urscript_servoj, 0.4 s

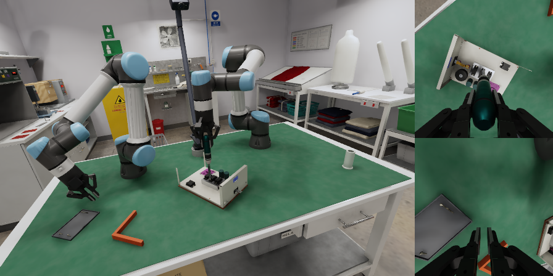R joints -60 -8 135 107 80 -82, 346 -562 850, -2 39 -92, -33 87 37, 12. L joints 41 10 93 104 90 8, 394 -47 1012, 0 0 -100, -54 -84 0, 30. Camera 1167 -251 1360, -89 24 -38, 29 95 -8
servoj([-1.0507, -0.1329, 2.3575, 1.8703, 1.3899, -1.4280]) # right
rq_move(219) # right
servoj([0.7139, 0.1761, 1.6265, 1.8104, 1.5683, 0.1382]) # left
rq_move(166) # left

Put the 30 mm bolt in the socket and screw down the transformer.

servoj([-1.0291, -0.1272, 2.3690, 1.9912, 1.4842, -1.6639]) # right
servoj([0.7141, 0.1754, 1.6251, 1.8089, 1.5687, 0.1383]) # left
rq_move(196) # left
